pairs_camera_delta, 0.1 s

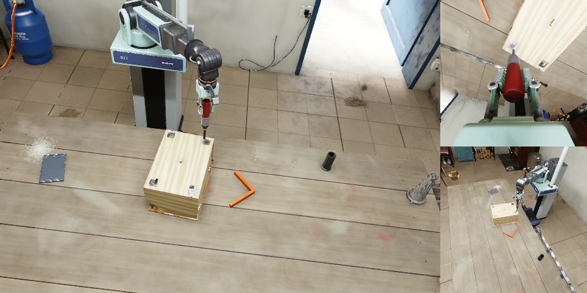R -54 -144 1457, -7 66 75, -93 23 -29, 31. Base. Camera 1339, 8 -65 -75

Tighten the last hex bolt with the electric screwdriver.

position x=+0 y=+3 z=+3 rotation rx=+0.4 ry=+0.3 rz=-0.1 grip=-10 | base forward=+0 left=+0 turn_left=+0.0
